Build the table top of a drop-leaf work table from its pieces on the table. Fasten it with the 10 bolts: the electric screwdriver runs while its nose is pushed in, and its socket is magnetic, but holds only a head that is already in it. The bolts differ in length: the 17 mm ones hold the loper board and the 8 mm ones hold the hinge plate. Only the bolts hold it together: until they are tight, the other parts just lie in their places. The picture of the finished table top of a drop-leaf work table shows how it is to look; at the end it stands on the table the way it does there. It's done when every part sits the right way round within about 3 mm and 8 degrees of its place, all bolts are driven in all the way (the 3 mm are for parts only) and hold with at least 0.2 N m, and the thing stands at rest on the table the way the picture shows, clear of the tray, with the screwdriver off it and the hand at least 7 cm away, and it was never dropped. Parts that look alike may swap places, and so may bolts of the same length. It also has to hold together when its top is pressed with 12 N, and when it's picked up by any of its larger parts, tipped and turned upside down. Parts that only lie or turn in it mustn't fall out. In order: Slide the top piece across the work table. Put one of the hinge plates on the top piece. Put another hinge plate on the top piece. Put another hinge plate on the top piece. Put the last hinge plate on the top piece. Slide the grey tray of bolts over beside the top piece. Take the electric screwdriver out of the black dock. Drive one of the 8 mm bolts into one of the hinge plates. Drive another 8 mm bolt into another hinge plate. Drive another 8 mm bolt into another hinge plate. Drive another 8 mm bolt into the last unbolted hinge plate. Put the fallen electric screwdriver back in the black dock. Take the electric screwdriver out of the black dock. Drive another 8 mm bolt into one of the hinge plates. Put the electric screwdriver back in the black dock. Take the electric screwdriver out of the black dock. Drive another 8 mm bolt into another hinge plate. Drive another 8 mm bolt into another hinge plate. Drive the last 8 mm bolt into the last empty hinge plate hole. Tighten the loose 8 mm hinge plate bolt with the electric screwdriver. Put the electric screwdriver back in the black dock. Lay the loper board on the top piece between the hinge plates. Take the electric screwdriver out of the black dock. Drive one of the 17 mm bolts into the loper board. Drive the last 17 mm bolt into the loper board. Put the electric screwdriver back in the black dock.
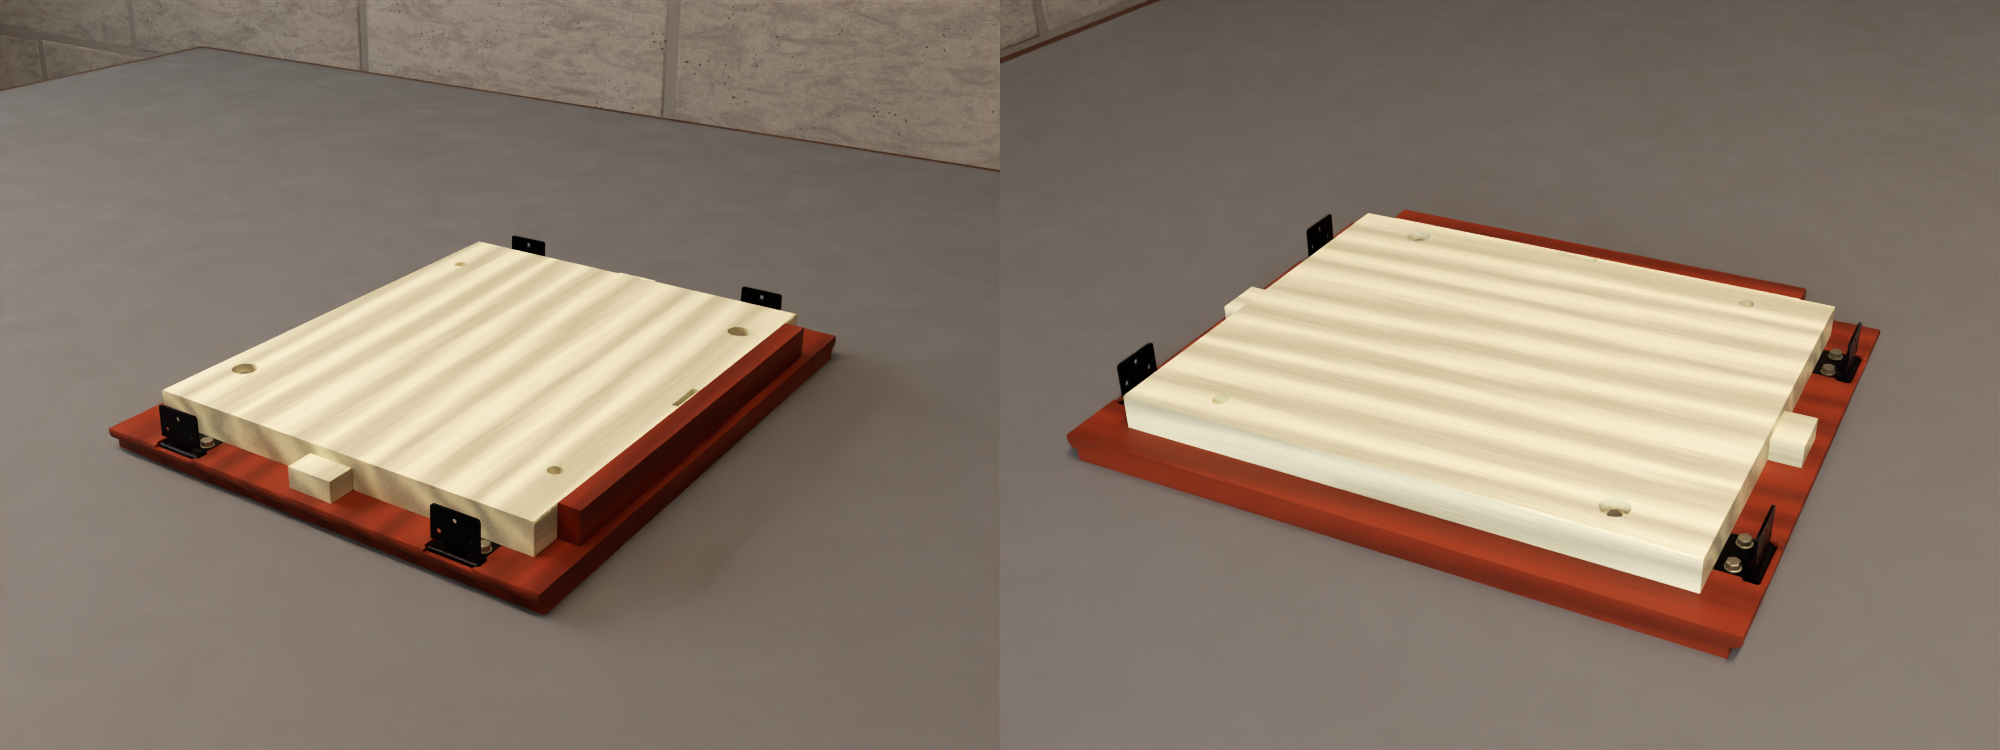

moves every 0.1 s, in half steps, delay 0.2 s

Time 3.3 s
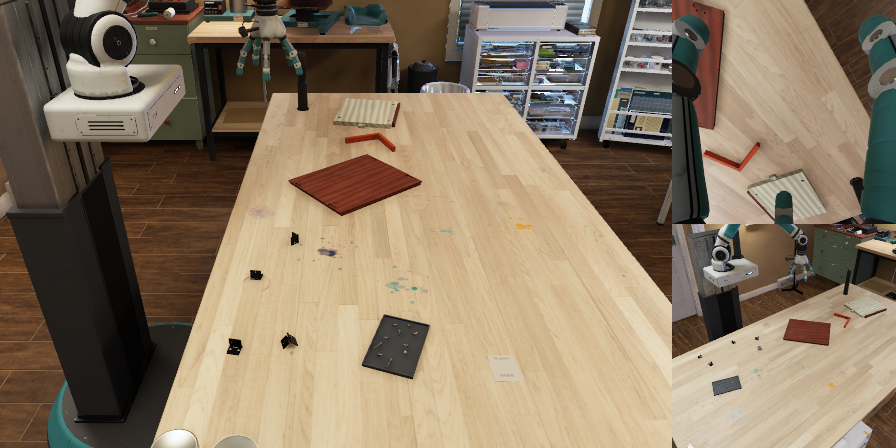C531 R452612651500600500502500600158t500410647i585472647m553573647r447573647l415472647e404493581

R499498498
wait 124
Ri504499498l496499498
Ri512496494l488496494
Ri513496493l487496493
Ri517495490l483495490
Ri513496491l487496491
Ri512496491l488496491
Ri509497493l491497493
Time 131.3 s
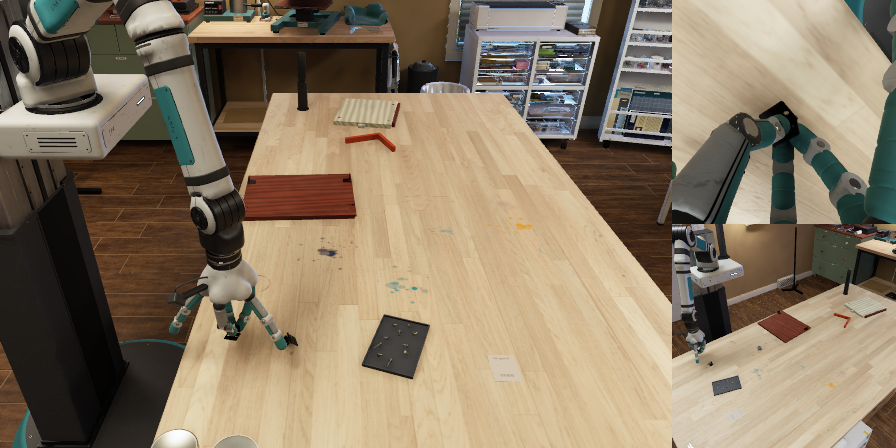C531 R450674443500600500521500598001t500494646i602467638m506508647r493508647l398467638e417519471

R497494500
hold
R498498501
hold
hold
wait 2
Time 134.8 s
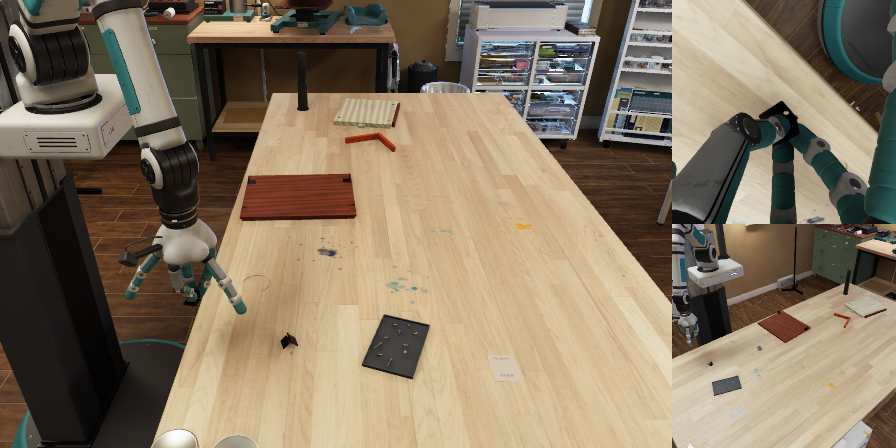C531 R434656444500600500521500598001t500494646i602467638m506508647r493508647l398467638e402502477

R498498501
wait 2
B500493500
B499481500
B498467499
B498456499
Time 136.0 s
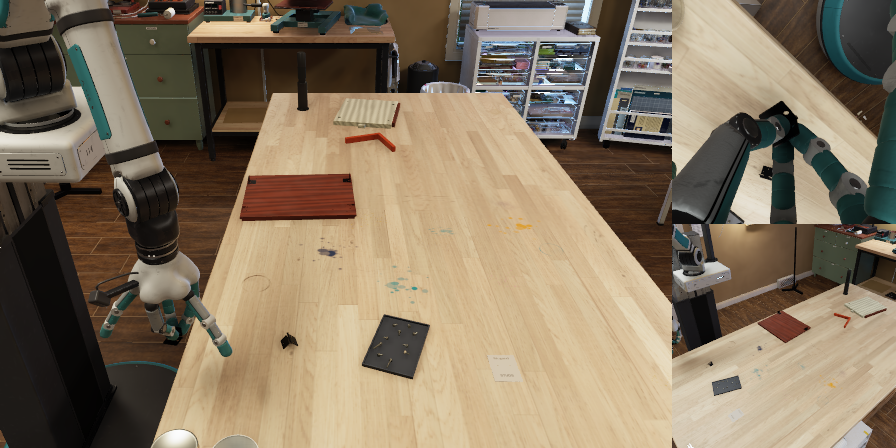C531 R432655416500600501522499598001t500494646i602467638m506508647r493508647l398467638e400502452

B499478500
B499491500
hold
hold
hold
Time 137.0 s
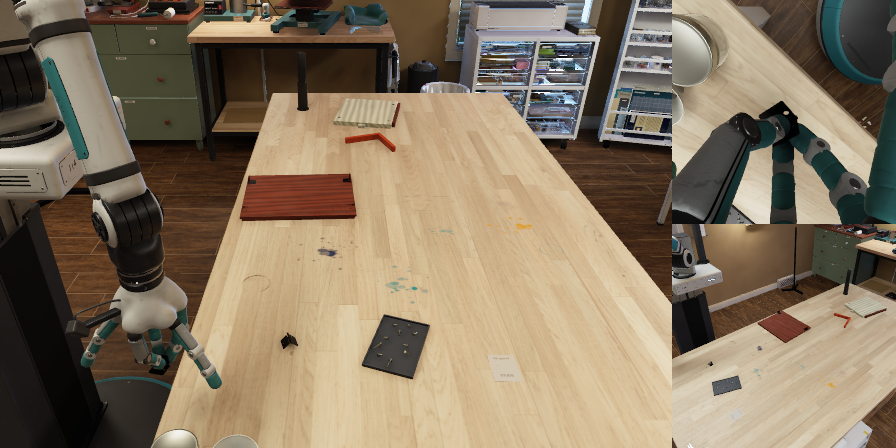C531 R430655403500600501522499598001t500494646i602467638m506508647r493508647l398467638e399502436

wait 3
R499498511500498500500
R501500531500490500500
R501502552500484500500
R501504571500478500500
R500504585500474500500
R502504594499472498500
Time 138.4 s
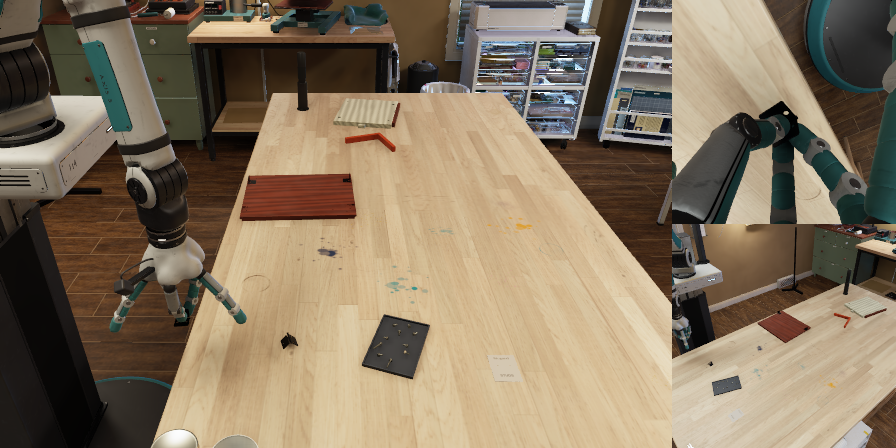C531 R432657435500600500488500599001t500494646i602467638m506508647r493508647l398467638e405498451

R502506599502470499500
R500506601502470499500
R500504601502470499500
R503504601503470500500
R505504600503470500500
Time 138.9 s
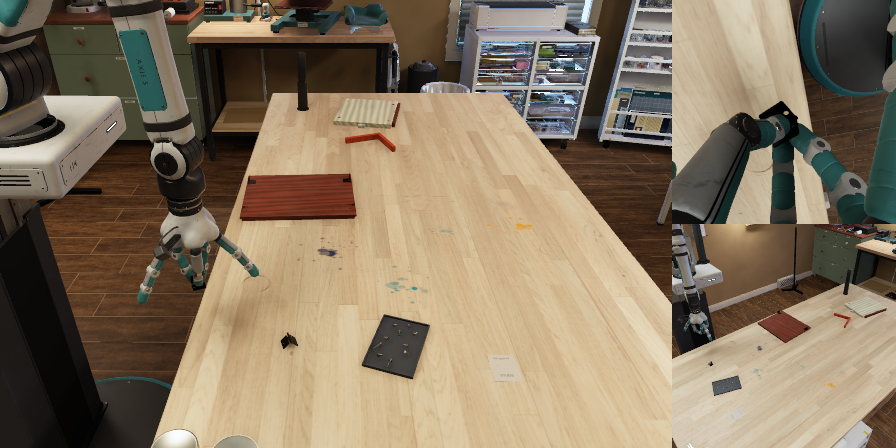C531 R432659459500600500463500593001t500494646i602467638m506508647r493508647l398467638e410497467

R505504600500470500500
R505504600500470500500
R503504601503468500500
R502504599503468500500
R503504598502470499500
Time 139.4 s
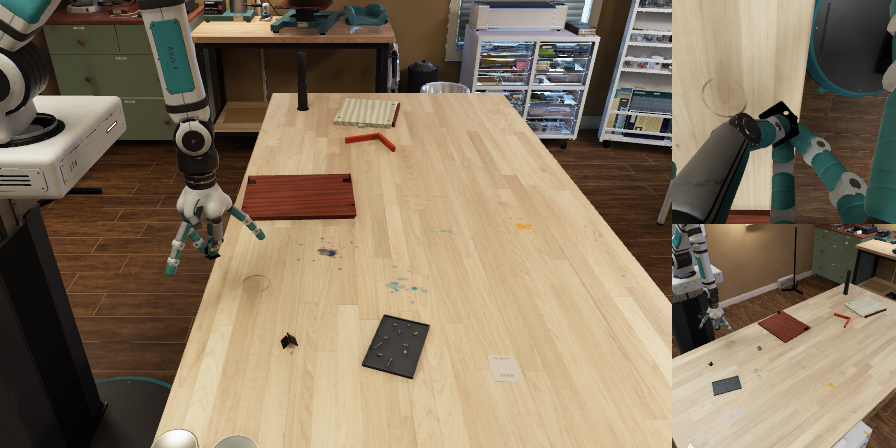C531 R433660487500600499437501578001t500494646i602467638m506508647r493508647l398467638e413498487

R505504600502470499500
R502504599503470500500
R503504598503470500500
R505506600501470502500
R505506600500470500500
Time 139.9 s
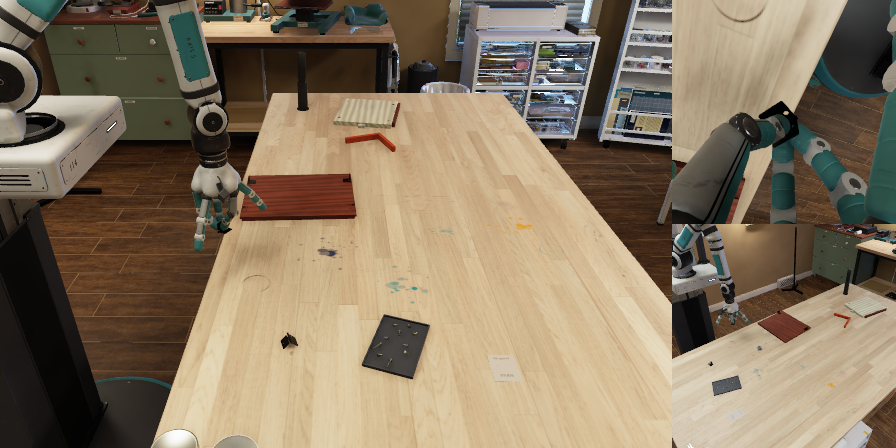C531 R434662517500600500416500554001t500494646i602467638m506508647r493508647l398467638e411501505

R505506600502468499500
R505504600503468500500
R502504599501470502500
R500504598502470499500
R501504595502472499500
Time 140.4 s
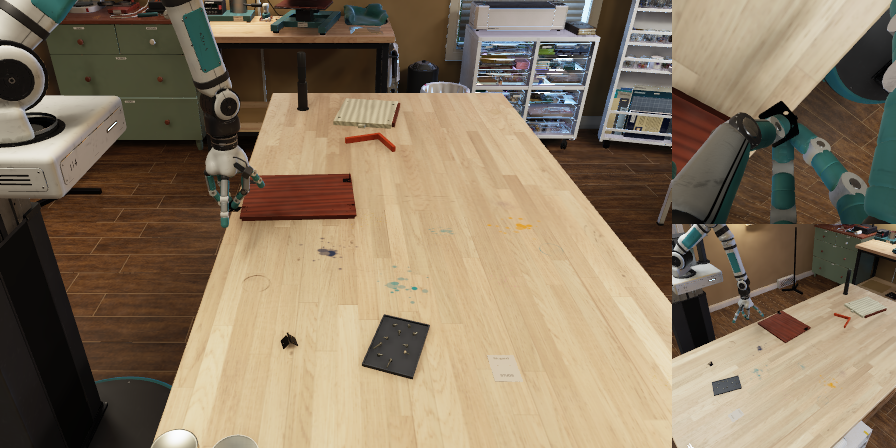C531 R436664542500600500404500530001t500494646i602467638m506508647r493508647l398467638e408506521

R503504585501474502500
R502504570501478502500
R501508552503484500500
R499512533502490499500
R498512513
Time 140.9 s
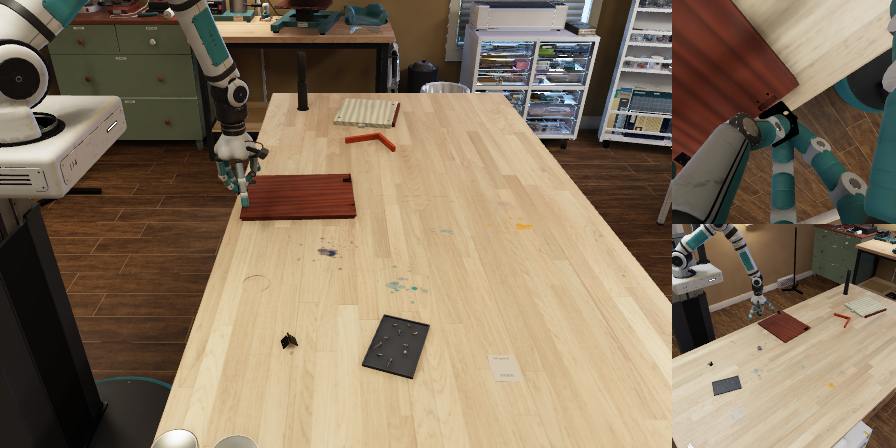C531 R437666569500600499400500502001t500494646i602467638m506508647r493508647l398467638e405513533

R497510500
hold
hold
hold
hold
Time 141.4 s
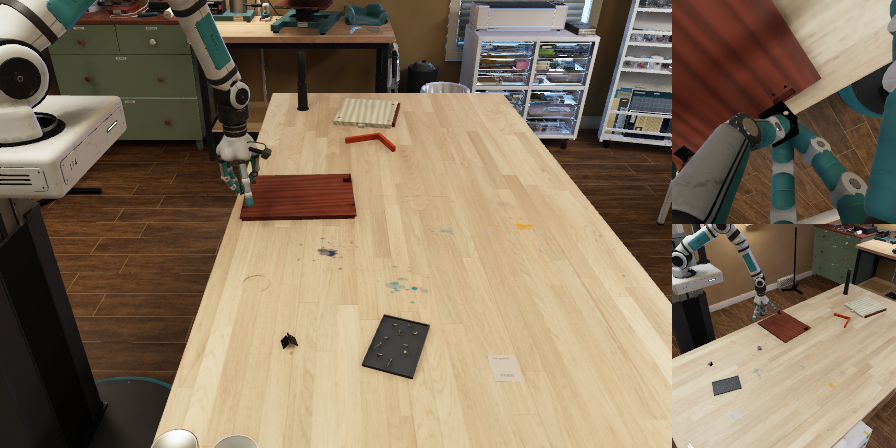C531 R436669573500600500400500497001t500494646i602467638m506508647r493508647l398467638e405517536

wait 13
R499498498
hold
hold
hold
hold
hold
hold
hold
hold
R499504498501498504500
R502512499504498510500
R503526497506500519500
R504536499510500526500
R503536500510498523500
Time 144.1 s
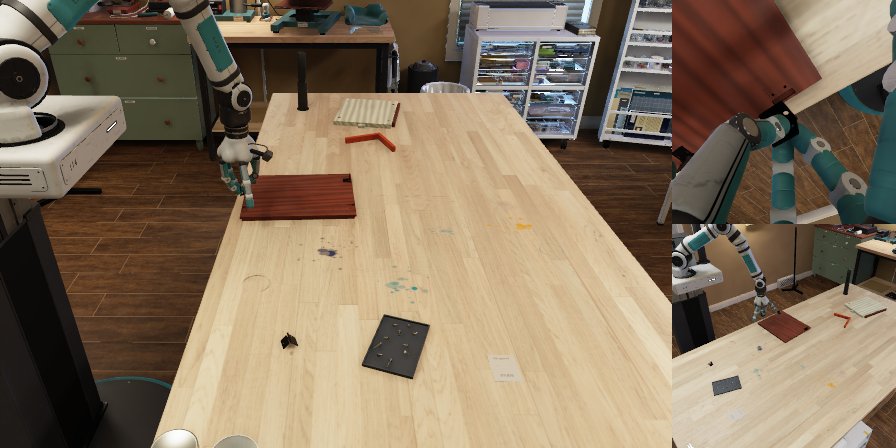C531 R437671573496600501400497496001t500494646i602467638m506508647r493508647l398467638e407518536

R502530499507498518500
R499522498
R497516497
R497510497
R499506498
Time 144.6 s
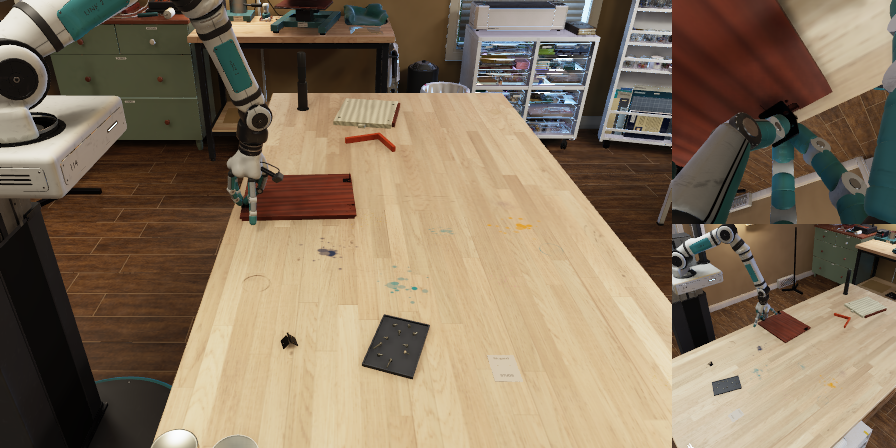C531 R437679574479598506402479495001t500494646i602467638m506508647r493508647l398467638e415529535

R499502498
R499500496
R500500494
hold
R502498496
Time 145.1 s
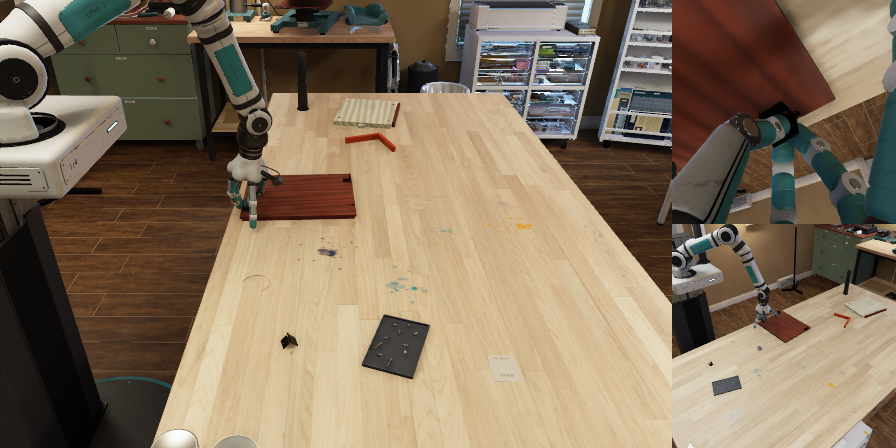C531 R437682574479598507402479495001t500494646i602467638m506508647r493508647l398467638e416530536

R503498495
R503498495
R503498495t500502499
R505498493
hold
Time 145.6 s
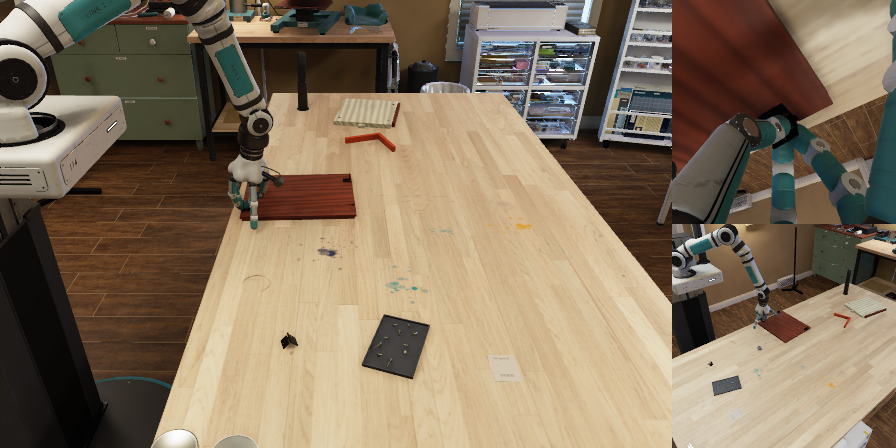C531 R438682573479598507402479495002t500495646i602467638m506508647r493508648l398467638e416530535

R502500496497500497500m498495497
R497502497495500491500
R497502500492500488500t500501500
R496502501491500487500
R496502501
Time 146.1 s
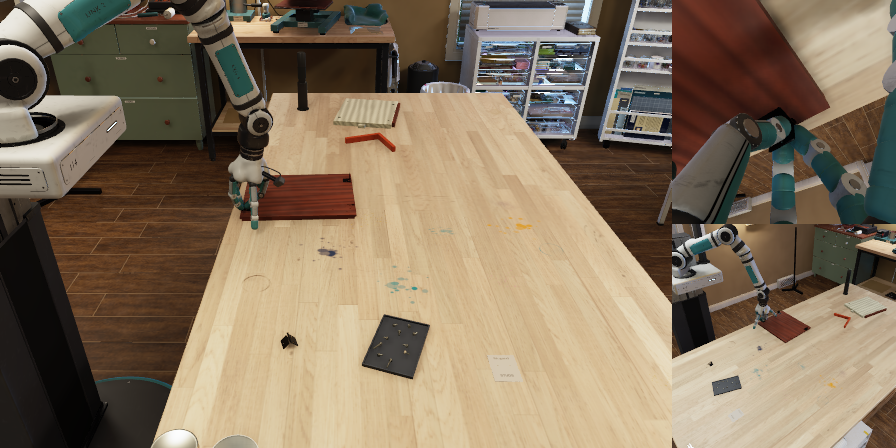C531 R438682572481598505402482495002t500495646i602467638m505509647r492509648l398467638e416530536

Rm499494497
R500502500499500498500
Rr505495497
hold
R500500497m498493497
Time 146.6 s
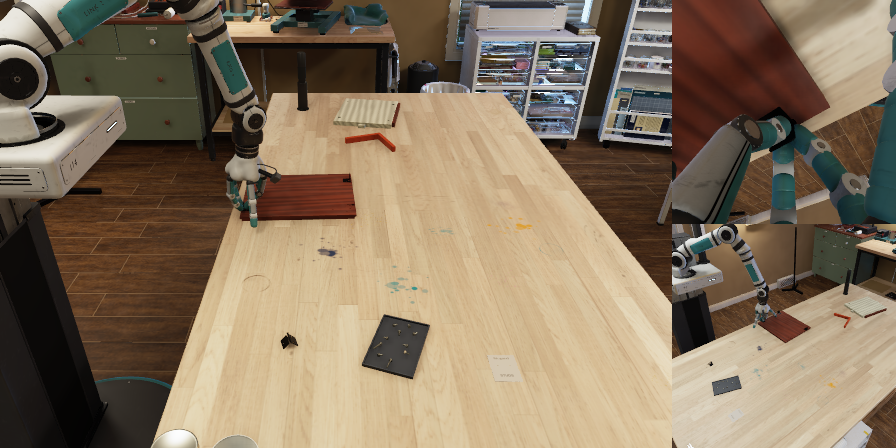C531 R438682572487599501401487496002t500495646i602467638m506509647r493509648l398467638e413529538

Rr502495497
Rm499496498r501497498
Rm500499500r500499500
Rt500499500m501501500r500501500
Rm501501500r500501500
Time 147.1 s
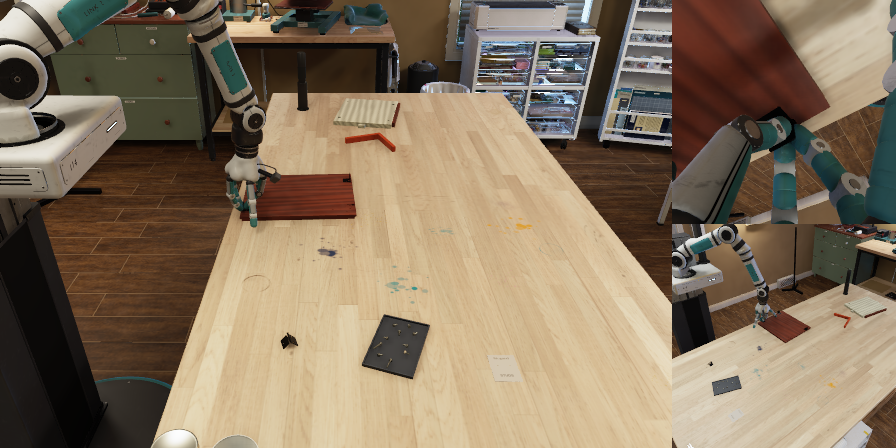C531 R438682572488599500401488496001t500496646i602467638m506509647r494509648l398467638e413529538

Rt500498500r499501500
Rm502501500r499501500
Rt500495501m503503500r497503500
Rt500488501i504499497m506506499r495505499l496499497
Rt500486501i507498494m506505499r495505499l493498494
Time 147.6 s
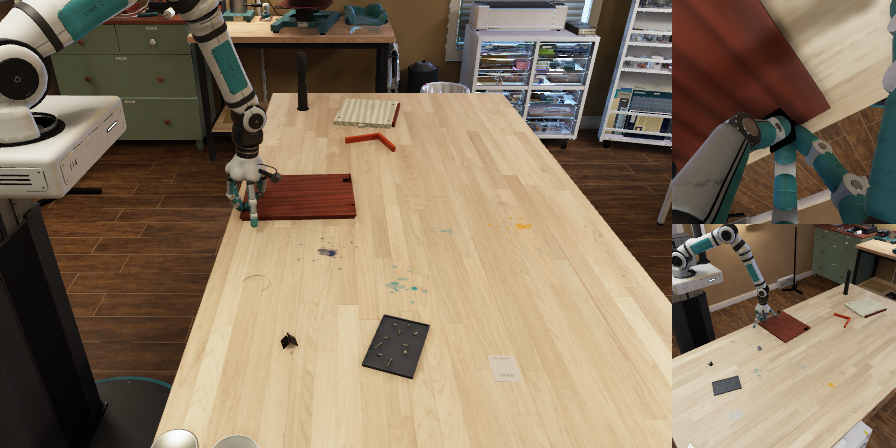C531 R438682572488599500401488496004t500495645i602467638m506511648r494511648l398467638e413529538

Rt500487501i509497493m503503499r497502499l492497493
R499496498t500490502m500499500r500499500l493498495
R499488498i504498497m498497500
R497476500t500499500m499498499r502498499
R494462502500502494500t500512494i498501502m495493495r506492494l503501503
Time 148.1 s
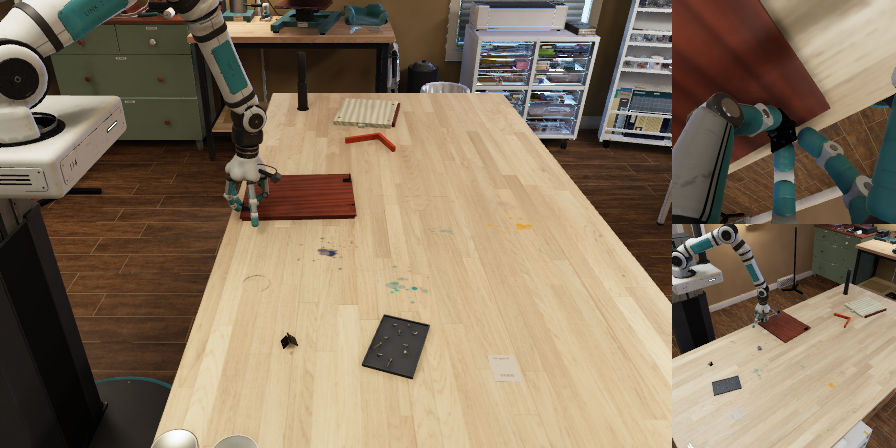C531 R438682572488599500401488496021t500483645i610465632m512516646r489515646l391465632e413529538

R491450505501502492500t500513495i493502506r505493495l506502505
R487446506499500487500t500510496i493502506l506502505
R487448506498500486500t500493505i498501502m504506504r495507504l502500502
R490460506499500490500i506498495m504507504l494498495
R493474504499500493500t500492504
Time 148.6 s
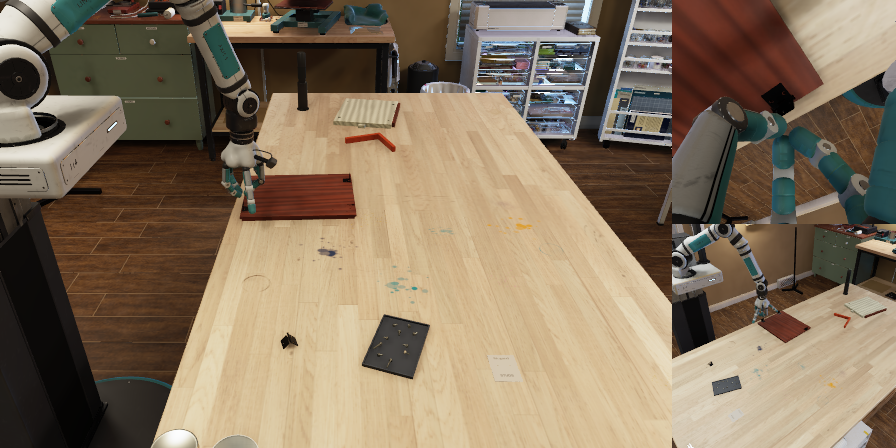C531 R437673573492600500400492497006t500490642i608465633m508509643r494508642l392465634e408520536

R497486503i504499496
Ri503499497
Ri503499497
hold
hold
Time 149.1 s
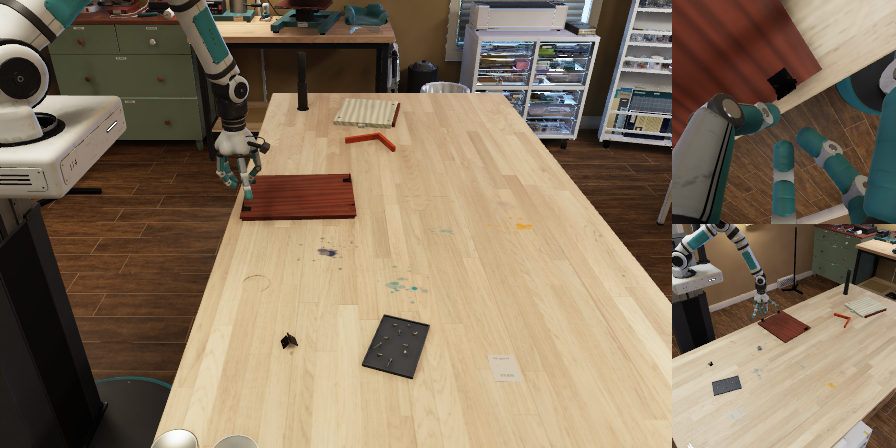C531 R436666575500600500400500497022t500481647i610464632m511515646r489515647l388464630e403515535

hold
hold
hold
hold
hold
hold
hold
hold
R497498497
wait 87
R499498496t500499500
R504498480500504500500
R511500458500508500500t500499500m501501500r499501500
R519500433502514499500t500499500
R524498415502518499500t500498500m501502500r499502500
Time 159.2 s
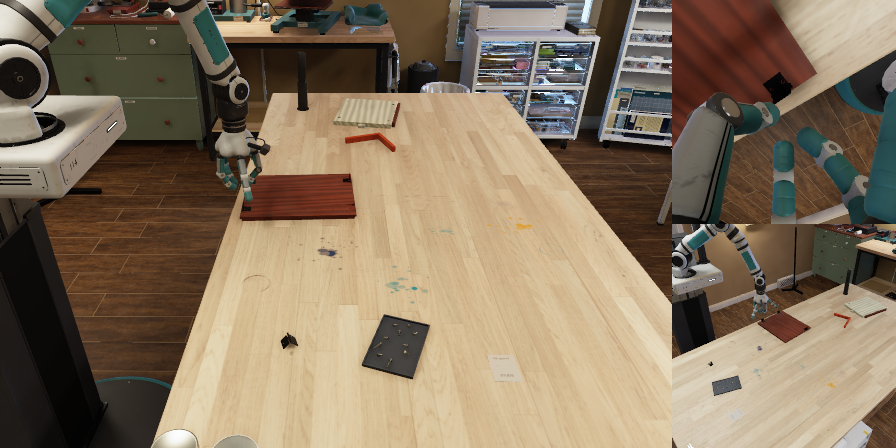C531 R436666572499600499400499499022t500480647i612464630m511515646r489515647l387464630e404515534

R525498404500522500500
R527500400500522500500
R528500398500522500500t500499500m501501500r499501500
R528500398499522498500t500498500m501502500r499502500
R527500400499522498500
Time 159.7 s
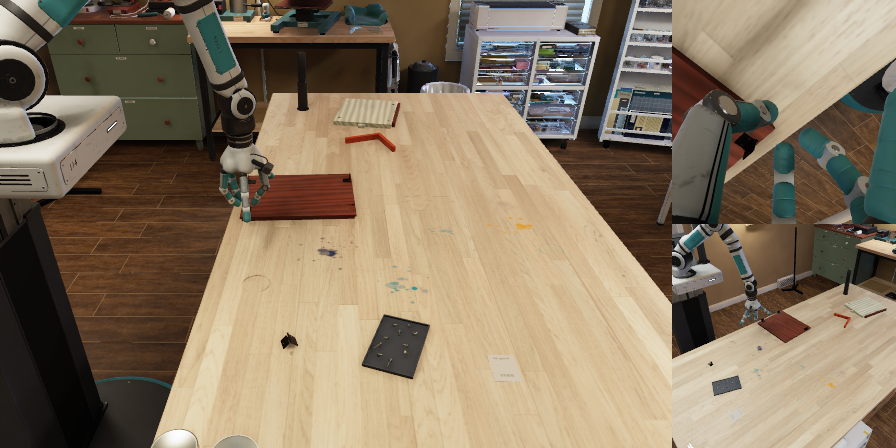C531 R444667548500600501401499517027t500478647i612464630m512517646r487517647l387464630e411511523

R528500401500522500500
R528500398498522501500t500499500m501501500r499501500
R528500398497520500500t500498500m501501500r499501500
R528498398499520498500m501501500r499501500
R527498400499522498500m501501500r499501500
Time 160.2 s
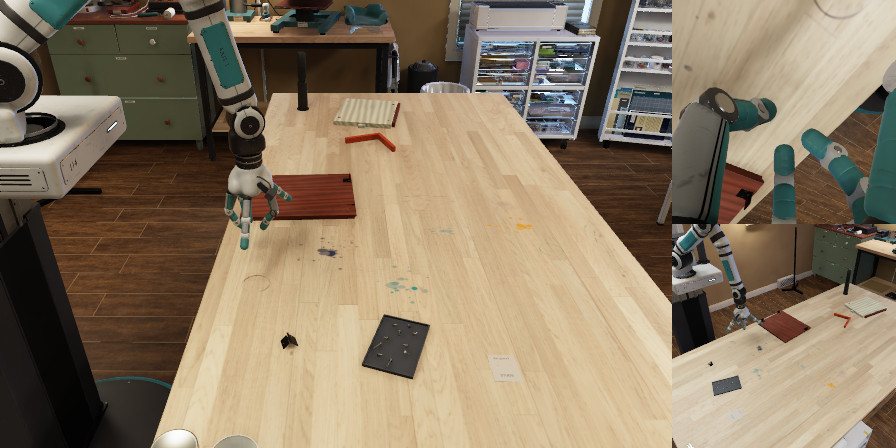C531 R452667521499600501407499537031t500476647i612464630m514519646r486519647l387464630e419509508

R527498400499522498500t500499500m501501500r499501500
R527498400499522498500t500498500m501502500r499502500
R528498398500522500500m501502500r499502500
R528500398498522501500
R529500400497522500500t500499500m501501500r499501500
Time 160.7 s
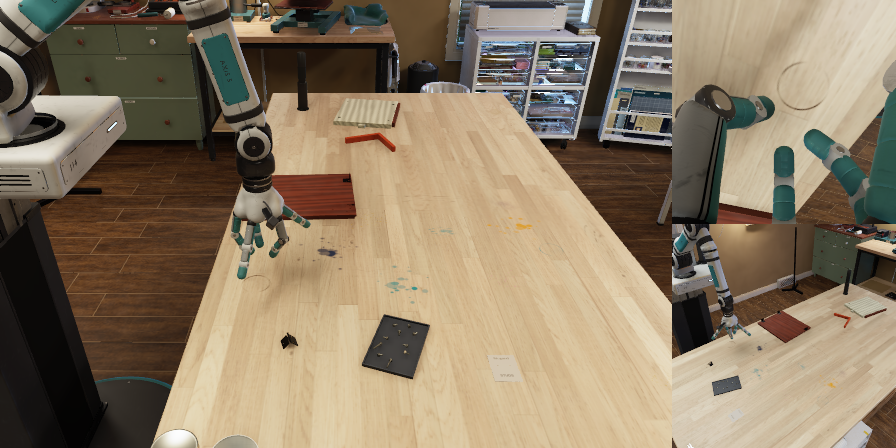C531 R460667493500600501417500556036t500474647i612464630m515521646r485521647l387464630e424509490

R529498400499522498500t500498500m501501500r499501500
R529498400499520498500m501501500r499501500
R526500403500520500500m501501500r499501500
R524500412500520500500t500499500m501501500r499502500
R519500422497518500500m501501500r499501500
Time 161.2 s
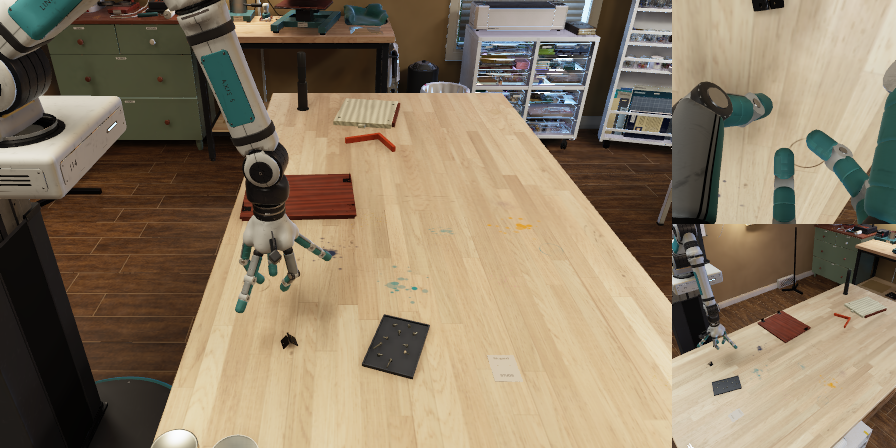C531 R468667466500600501430499571040t500471647i612464630m516523646r484523647l387464630e426511473

R514500440497512500500
R510498457499508498500
R504498478
hold
hold
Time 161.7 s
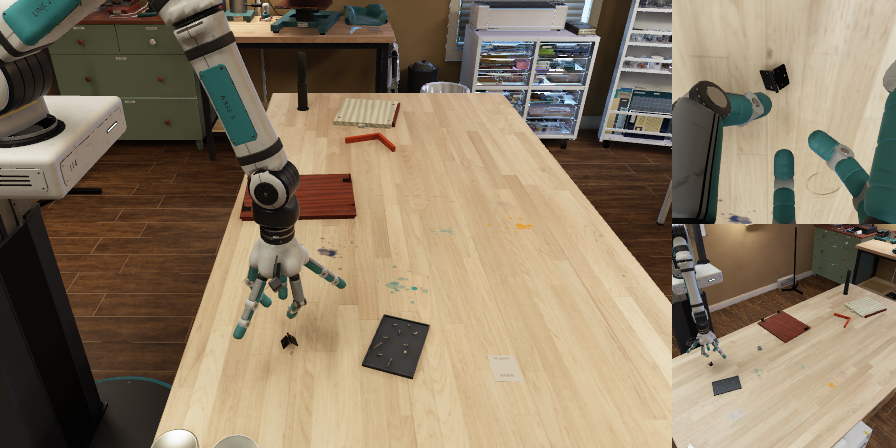C531 R473668449500600500439500580043t500471647i612464630m517524646r483524647l387464630e427515462

hold
R499498498
hold
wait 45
R497504497500496500500
R495516491500486500500
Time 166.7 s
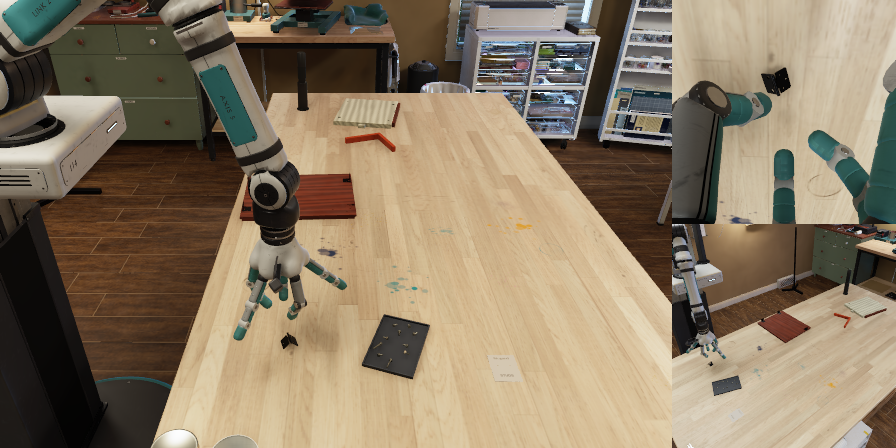C531 R473668449500600500439500579043t500471647i612464630m517524646r483524647l387464630e427515461

R491532484500472500500
R487548479500460500500
R489552481500460500500
R492544485500472500500
R495534491500486500500
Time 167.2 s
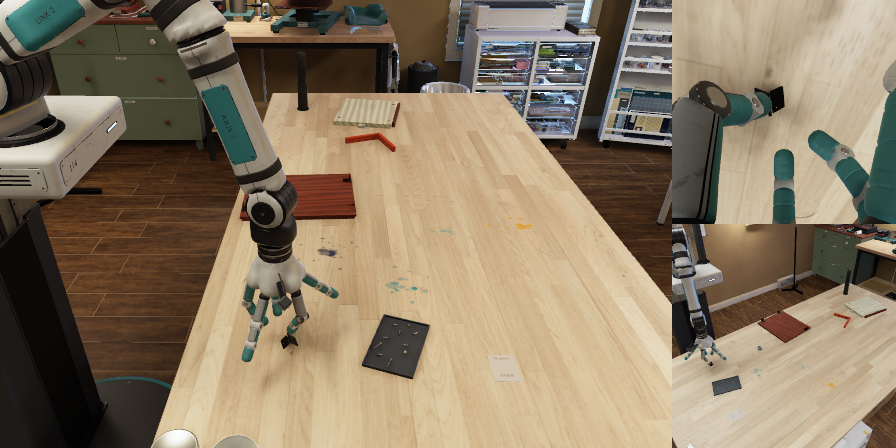C531 R471675446500600500425500566043t500471647i612464630m517524646r483524647l387464630e430520458

R497524497
R497518500
R498516501
R497512503
R497504505
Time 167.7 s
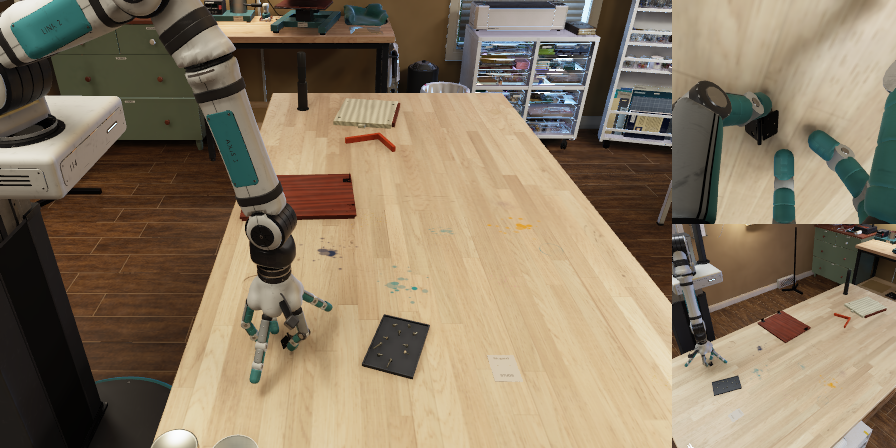C531 R471684444499600500417499555043t500471647i612464630m517524646r483524647l387464630e433527456

R495500507
R495500507
R495498507
R495496510
R496492511
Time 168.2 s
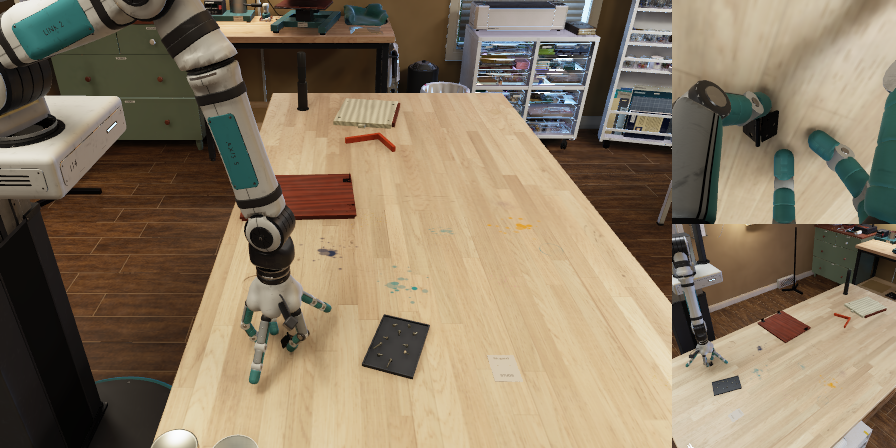C531 R470685445500600500417500556043t500470647i612464630m517524646r483524647l387464630e434528456

R495490510
R497490508
R497492508
R497492508
R497494505
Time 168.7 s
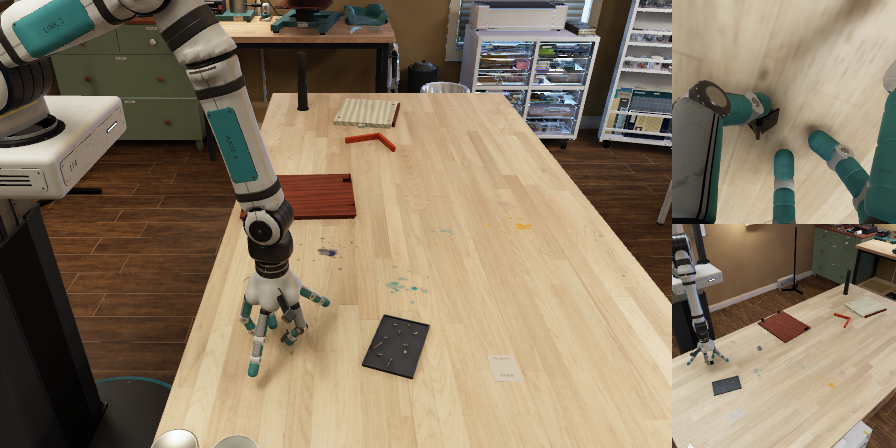C531 R469684448500600500417500556043t500470647i612464630m517524646r483524647l387464630e434526458

R497494505
R495494507
R495494507
R497494505
R497494505
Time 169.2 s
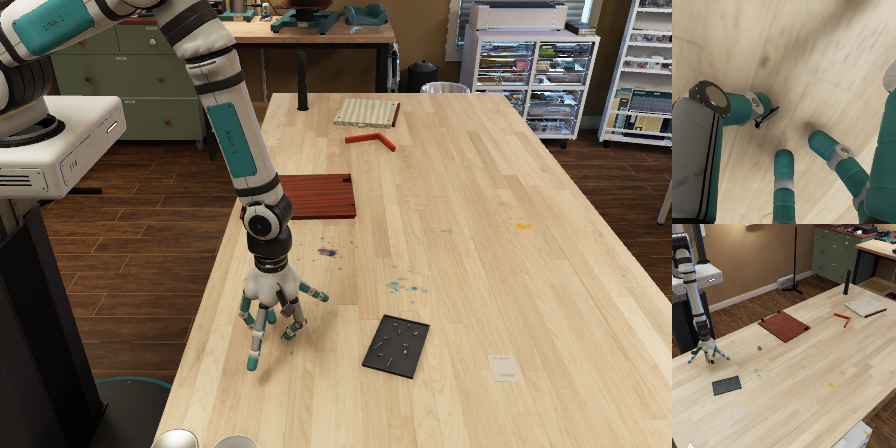C531 R469683450500600500417500556043t500470647i612464630m517524646r483524647l387464630e433525459

R495496507
R497496508
R498496507
R497496505
R495498507
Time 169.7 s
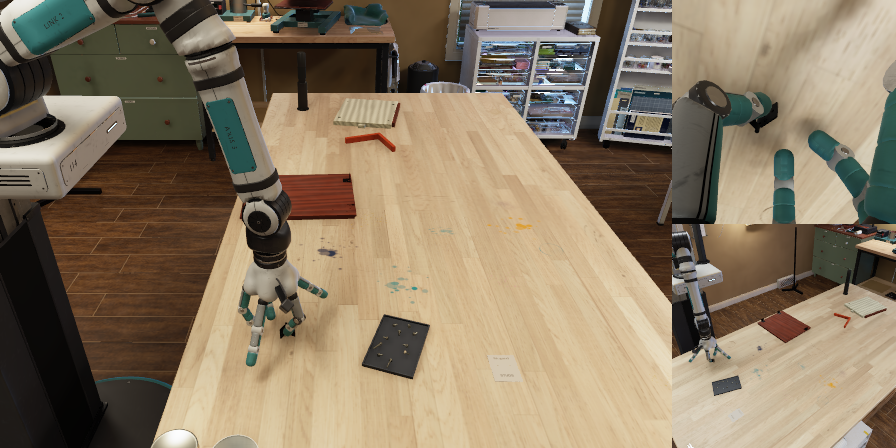C531 R468681452500600500417500556043t500470647i612464630m517524646r483524647l387464630e433524461

R495490507
R497474503
R502456499500496500500
R510444496500492500500
R516446494500490500500
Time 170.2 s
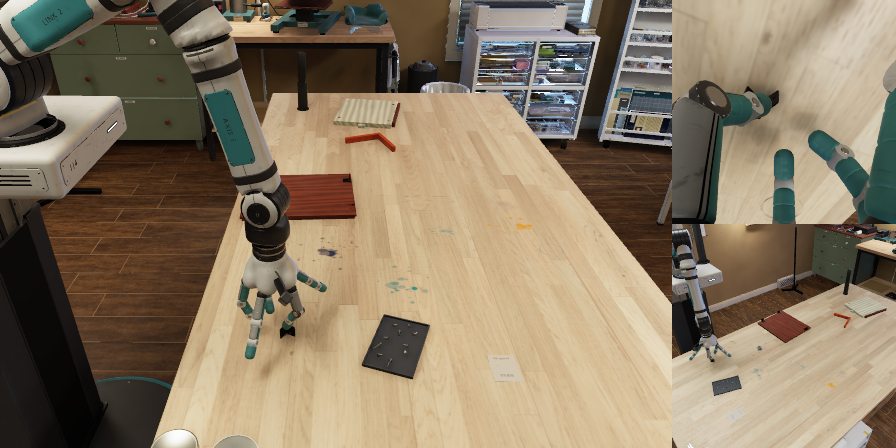C531 R468678454500600500417500555043t500470647i612464630m517524646r483524647l387464630e432521462

R516458494500488500500
R512474495500492500500
R506488498500496500500
hold
hold
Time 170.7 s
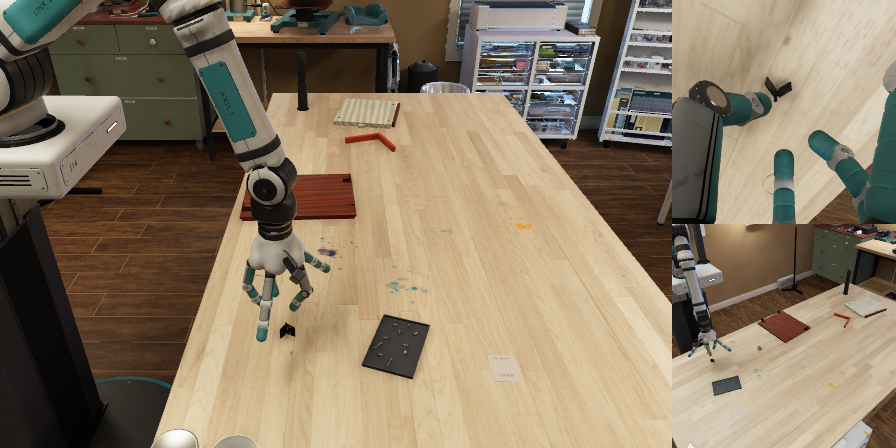C531 R472667453500600500412500548043t500470647i612464630m517524646r483524647l387464630e427514463

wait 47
R497500500
R494508500500502500500
R489522499500506500500
R483534499500508500500
R480544499500508500500
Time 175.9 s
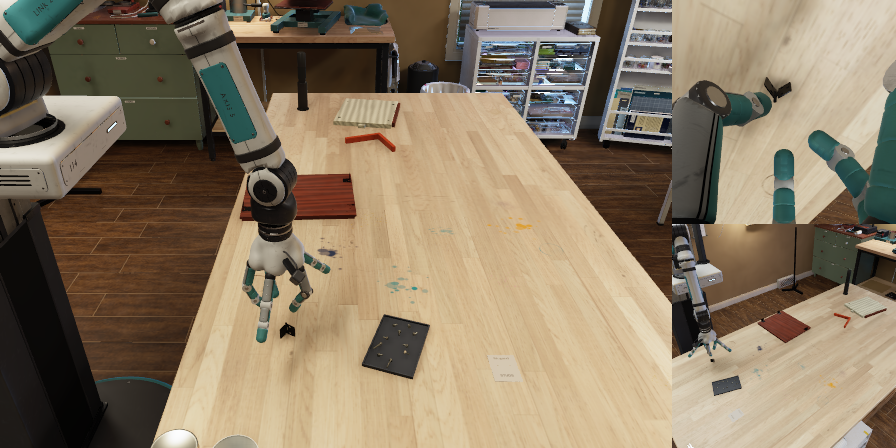C531 R471669453500600500413500549043t500470647i612464630m517524646r483524647l387464630e427514463

R483542499500506500500
R492532499
R496522498
R499516498
R499514498
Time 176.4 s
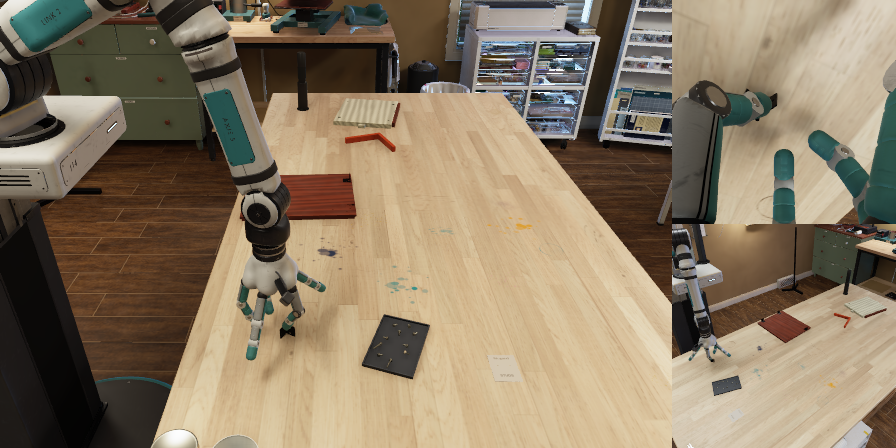C531 R468679452499600500415499553043t500470647i612464630m517524646r483524647l387464630e431521461

R498514501
R501510504
R502504509
R502498509
R504498507
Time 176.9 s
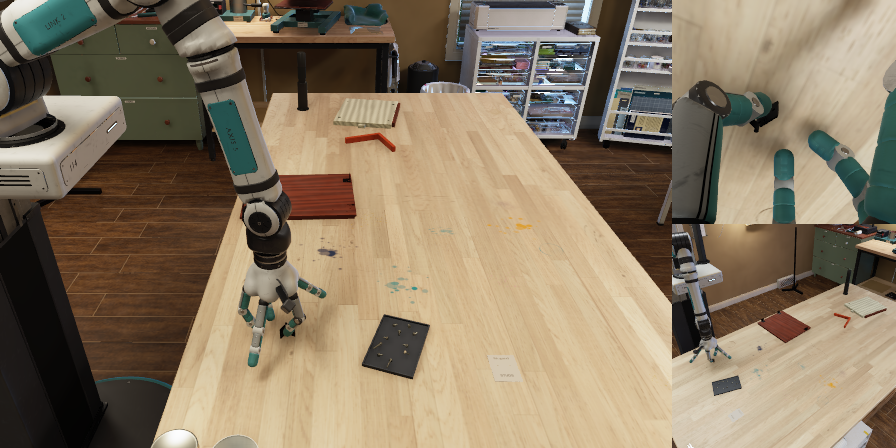C531 R468683453499600500415499553043t500470647i612464630m517524646r483524647l387464630e433525461

R504498507
R502498509
R504498507
R504498507
R504498507
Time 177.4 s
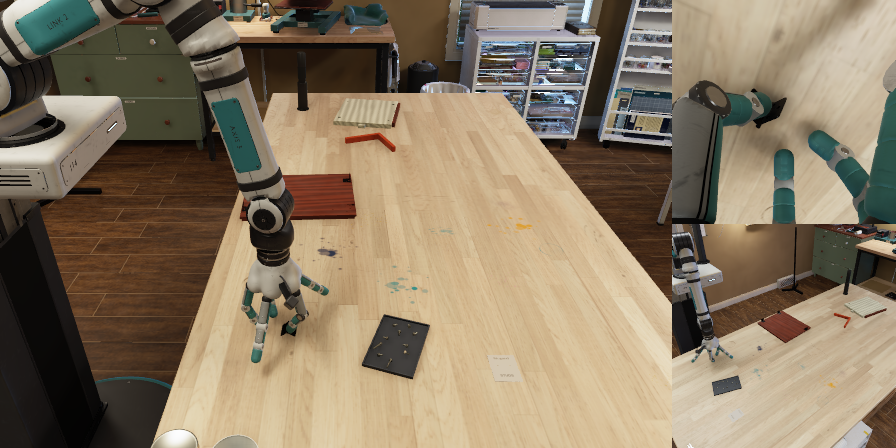C531 R469683455499600500415500553043t500470647i612464630m517524646r483524647l387464630e434525463

R504496507
R502494506
R501492504
R500486503
R501480502
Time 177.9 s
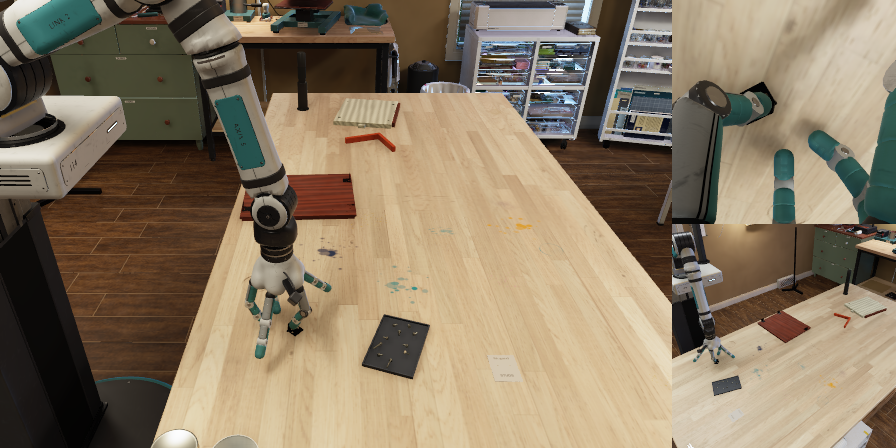C531 R471682457499600500415500553043t500470647i612464630m517524646r483524647l387464630e434525465

R501472502
R498466501i501500499
R500462500t500501500
R507460496t500507497i500501500m497495498r504495498l501500501
R512466495t500514494i498501502m492490495r508489495l504501503
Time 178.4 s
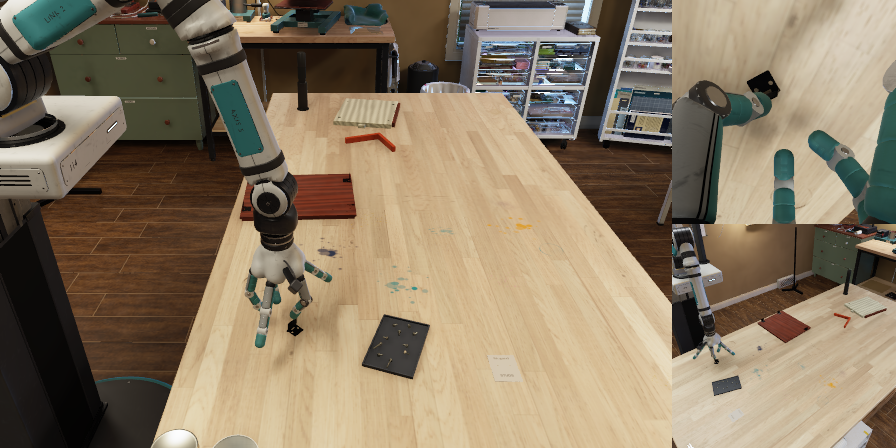C531 R471676458499600500415500553043t500470647i612464630m517524646r483524647l387464630e432520466

R513476497500502500500t500520489i496501504m489485491r511484491l506502505
R511482498t500517491i494501505m490486492r510486492l506502505
R509486498t500513493i493502505m492489493r508489493l506502505
R506490498t500504499i494502505m496495498r504496498l506502505
R504494499t500505499i495502504m495495498r505495497l506502504
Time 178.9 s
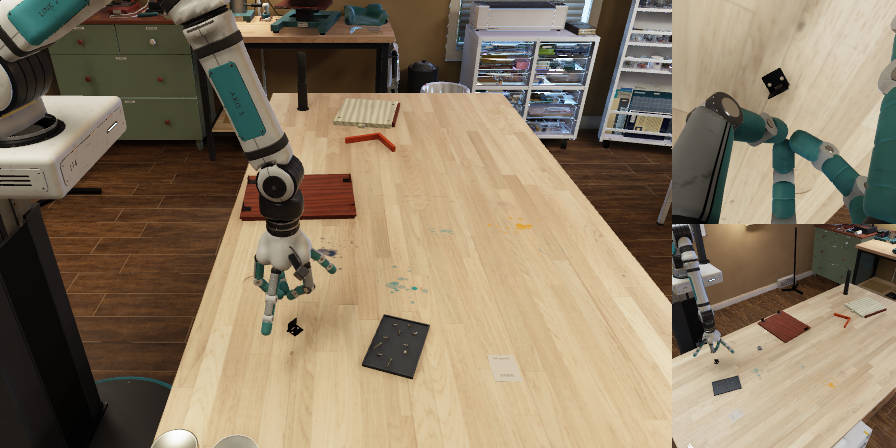C531 R475668457499600500416500554003t500493636i605466636m507508638r494508638l394466635e428515466

R502496499t500507497i495502503m494493496r507493496l506502504
Rt500487510i501500499m505509508r495510508l501500501
Rt500487509i510497492r495510508l488496491
Rl487496489
Ri510497492
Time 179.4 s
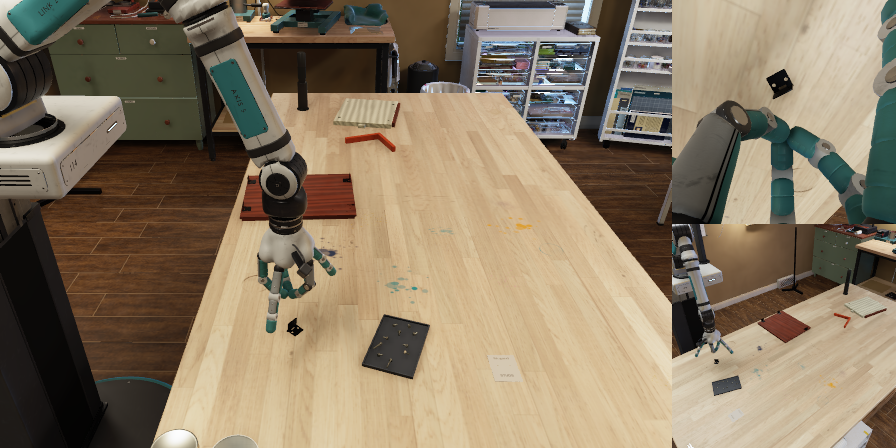C531 R476667457499600500416500554001t500493639i598468641m507507640r493506641l400468640e428515466

Ri506498494l496499496
Rl496499496
Ri502499498l496499496
Rt500499500l494498494
hold
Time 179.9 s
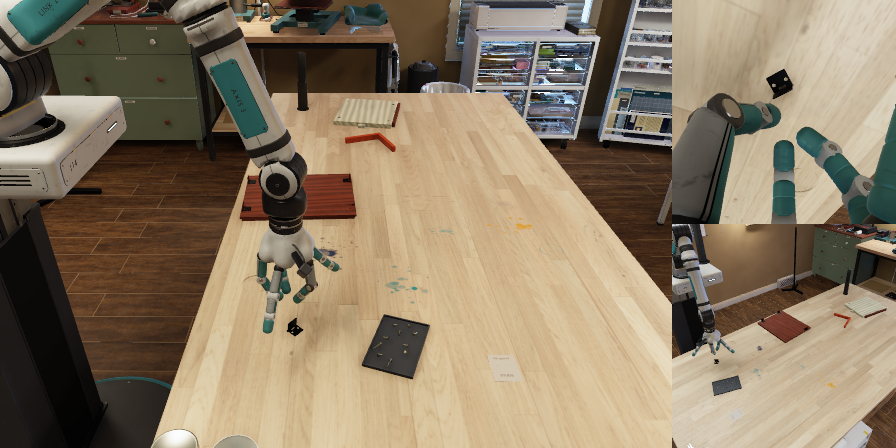C531 R476667457499600500416500554021t500482646i612464630m511515646r489515647l392465633e428515466

Rl496498496
Rl496498496
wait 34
R499504498
R499520498502506499500
R499538496502512499500
